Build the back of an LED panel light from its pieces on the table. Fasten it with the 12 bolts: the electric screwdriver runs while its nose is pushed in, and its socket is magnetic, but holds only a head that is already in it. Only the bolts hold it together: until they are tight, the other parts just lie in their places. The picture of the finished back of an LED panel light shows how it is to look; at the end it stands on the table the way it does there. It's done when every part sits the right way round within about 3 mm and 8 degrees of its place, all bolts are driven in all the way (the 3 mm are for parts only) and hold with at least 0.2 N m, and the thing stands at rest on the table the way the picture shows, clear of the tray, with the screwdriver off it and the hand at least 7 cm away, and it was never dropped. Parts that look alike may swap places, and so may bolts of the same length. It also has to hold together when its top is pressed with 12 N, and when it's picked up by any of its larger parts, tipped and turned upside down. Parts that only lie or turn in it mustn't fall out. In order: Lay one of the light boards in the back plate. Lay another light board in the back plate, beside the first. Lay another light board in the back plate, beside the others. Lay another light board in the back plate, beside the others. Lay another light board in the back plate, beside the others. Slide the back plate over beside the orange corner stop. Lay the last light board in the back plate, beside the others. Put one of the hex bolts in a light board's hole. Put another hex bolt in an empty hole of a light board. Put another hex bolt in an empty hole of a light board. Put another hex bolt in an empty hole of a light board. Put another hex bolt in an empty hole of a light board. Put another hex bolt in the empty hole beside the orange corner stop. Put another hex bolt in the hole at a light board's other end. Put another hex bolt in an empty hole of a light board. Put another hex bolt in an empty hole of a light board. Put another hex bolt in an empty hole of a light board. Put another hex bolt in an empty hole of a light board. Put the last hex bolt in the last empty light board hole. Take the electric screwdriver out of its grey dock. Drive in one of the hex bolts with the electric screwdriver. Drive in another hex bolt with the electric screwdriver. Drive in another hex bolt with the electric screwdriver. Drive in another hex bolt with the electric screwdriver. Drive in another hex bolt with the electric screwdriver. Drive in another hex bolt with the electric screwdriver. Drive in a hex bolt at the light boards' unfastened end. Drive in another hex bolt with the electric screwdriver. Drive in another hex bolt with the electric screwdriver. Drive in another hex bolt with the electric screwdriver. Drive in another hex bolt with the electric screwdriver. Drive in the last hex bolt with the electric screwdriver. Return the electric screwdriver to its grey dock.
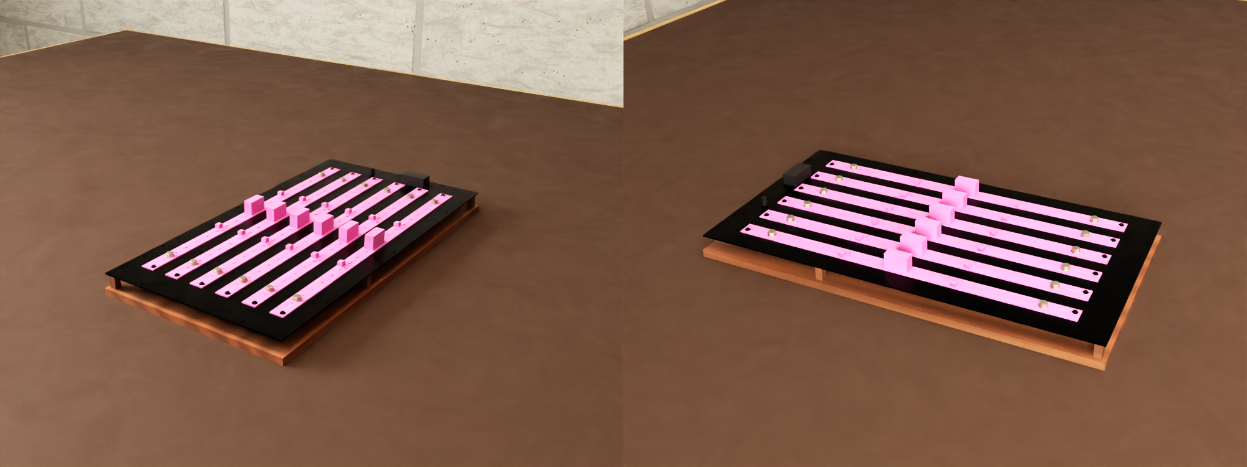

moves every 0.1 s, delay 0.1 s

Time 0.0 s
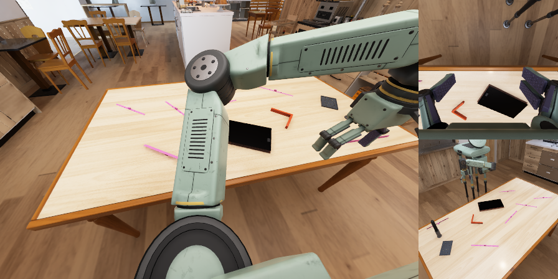C547 R586568306499600500402499479120e503533326 E488547

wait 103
R500501500
Re499496502
hold
Re498491504
R500500500
Re499491503
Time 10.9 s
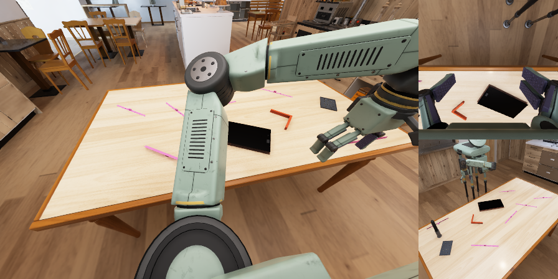C547 R589575304499600500402500478120e504537324 E488547

hold
hold
hold
hold
hold
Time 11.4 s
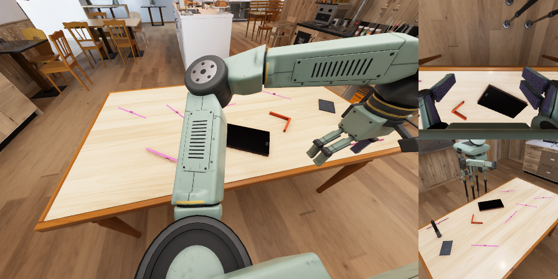C546 R583576311499600500402499478120e498537331 E488547

hold
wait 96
R498500501500499500460
R492501502500496500460
R483502504500491500460
R471503507500485500460
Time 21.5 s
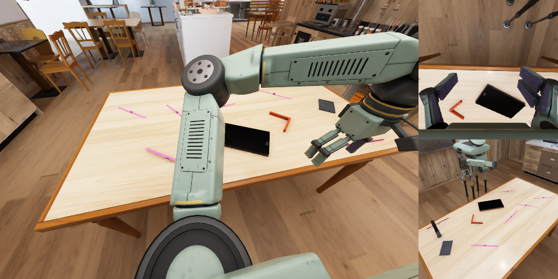C546 R579577312500600500404500472105e494537331 E488547

R461504510500480500460
R453506511500477500460
R451506511500476500460
R451506511499475501460
R452507512499475501463
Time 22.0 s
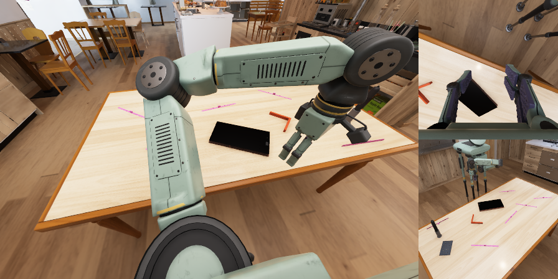C546 R556580317500600500424500435058e468537327 E488547

R452508514500476501500
R452509515500476501500
R455510514499476501500
R457511512499477500500
R455512512500477500500
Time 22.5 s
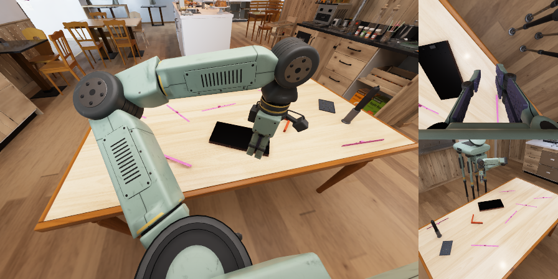C546 R530585324500600499460500408030e442541315 E488547

R453513513500476501500
R455514514500476501500
R457515514500476501500
R457517512500477501500
R456518512500477501500
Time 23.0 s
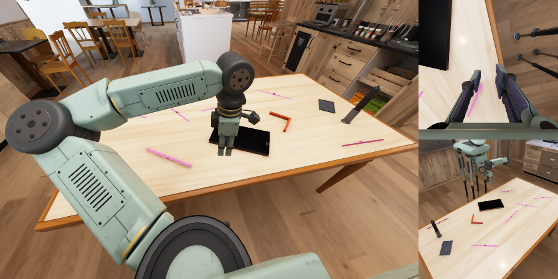C546 R506593331500600500504500400030e424547298 E488547

R455519512500477500500
R457519511500478500500
R458522512500478501500
R458523513501478501500
R457525513501478501500
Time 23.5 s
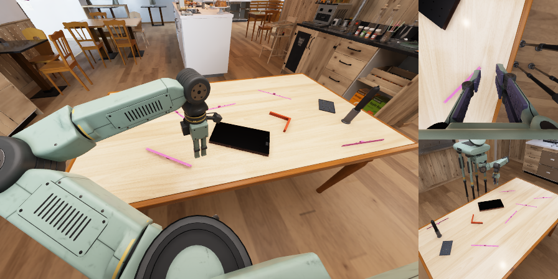C546 R483604337501600500544499410030e413553281 E488547

R457525513500478501500
R459522512500479500500
R459522511500478500500
R458522510501478501500
R460523509501479501500
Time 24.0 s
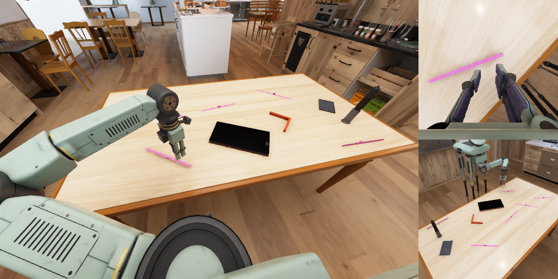C546 R460617343501600500577499436030e408559270 E488547

R462523510500481501500
R466520510500483500500
R475515507501487500500
R484510504501492501500
R493504502
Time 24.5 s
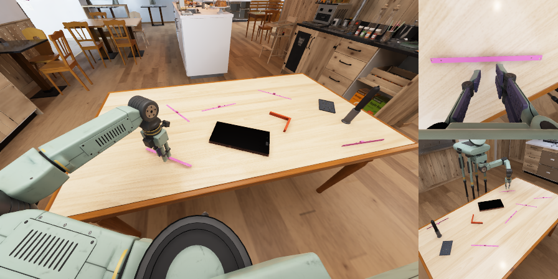C547 R443629348501600500591499459030e405566266 E488547

hold
R500499500500500500500
hold
R500500500
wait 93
R496504500
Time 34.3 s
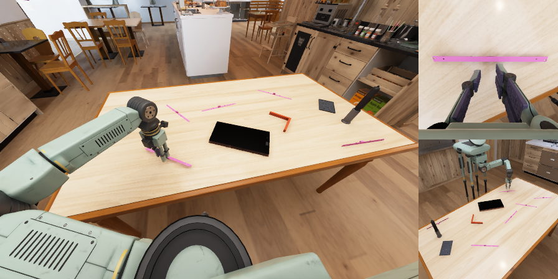C546 R444627347500600500592500460030e406563265 E488547

R491509500
R489513500
R491514500
R494513500
R498511501
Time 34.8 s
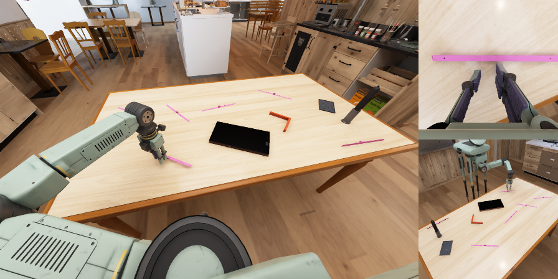C546 R439633347500600500592500460030e406567264 E488547

R500508501
R500506501
R501504501
R501502502
R501499502
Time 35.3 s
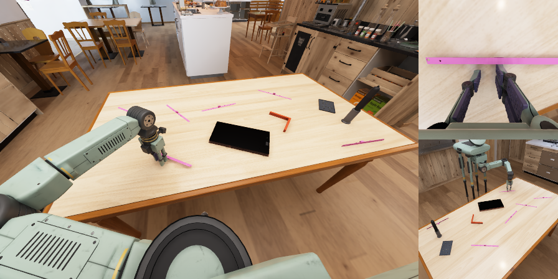C546 R439636348500600500592500460030e406568265 E488547

R501497502
R501497503
R502497503
R502496503
R501496502
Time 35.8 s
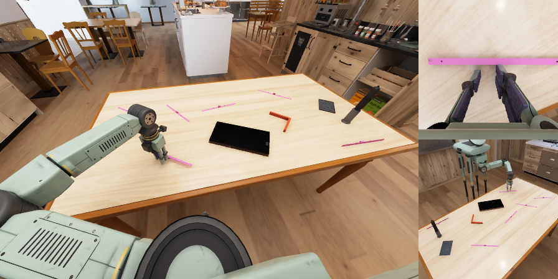C546 R440634349500600500592500460030e406567266 E488547

R501497502
R502497503
R504497501
R505498496
R508499492
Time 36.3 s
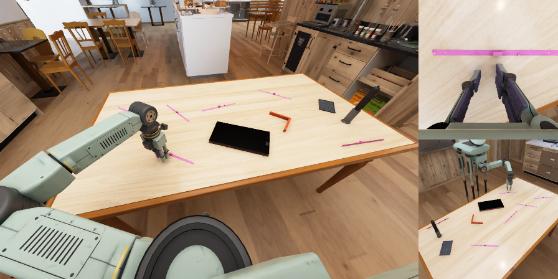C547 R441635350500600500591500459030e405569268 E488547

R509500491
R507501494
hold
hold
hold
hold
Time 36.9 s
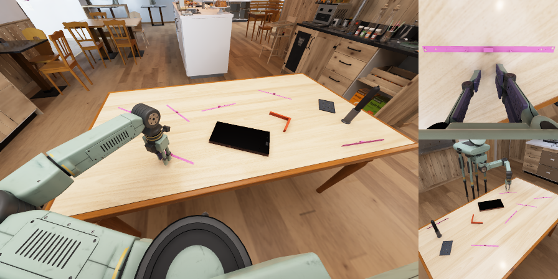C546 R444633347500600500592500460030e406566266 E488547

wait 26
R501500501
R502500502
R503501505
R504502508
R505502511
R505502512
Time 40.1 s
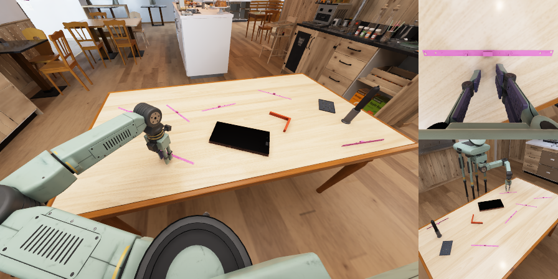C546 R446634350500600500592500460030e407566270 E488547

R505502513
R505503513500499500500
R506503513
R506503512
R505503510
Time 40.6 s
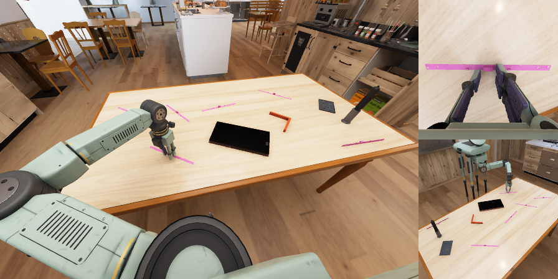C546 R449635357500600500592499461030e409567277 E488547

R503503507
R501502504
R500500502
hold
R501500500500500500483
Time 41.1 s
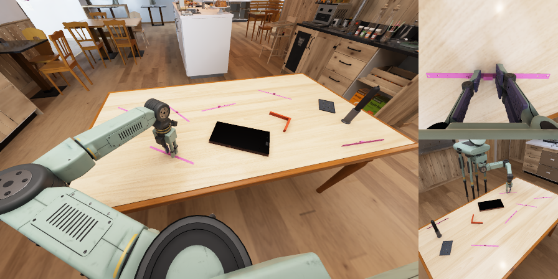C546 R450636359500600500592500461030e409568279 E488547

hold
R500500500
hold
hold
hold
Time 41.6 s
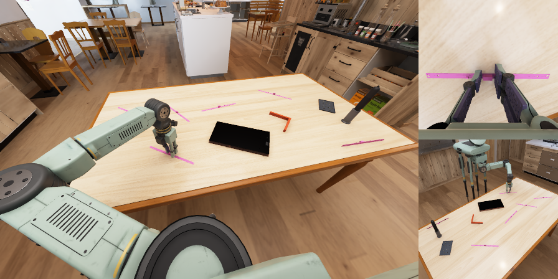C546 R450636359500600500592500461018e410568279 E488547

hold
hold
R500500500500500500494
hold
hold
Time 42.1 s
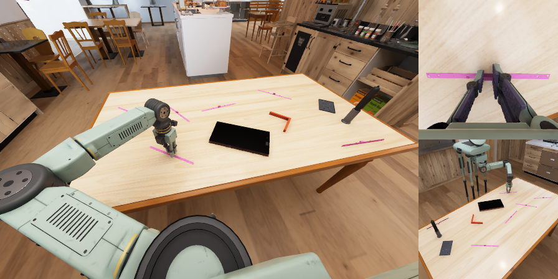C546 R450636359500600500592500461017e410568279 E488547

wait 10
R500498500
R500492499
R501485500500501500500
R504479501500504500500
R510479504500510500500
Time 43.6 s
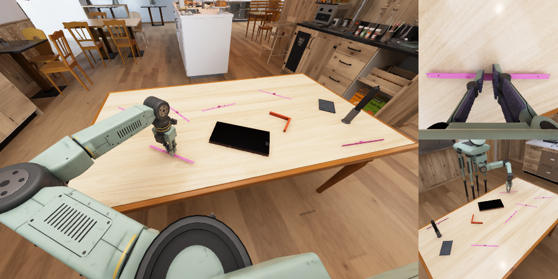C547 R450634360500600500591500459017e408567280 E488547

R521482508500518500500
R531488512500526500500
R539491515500533500500
R541493517500535500500
R542493518500536500500
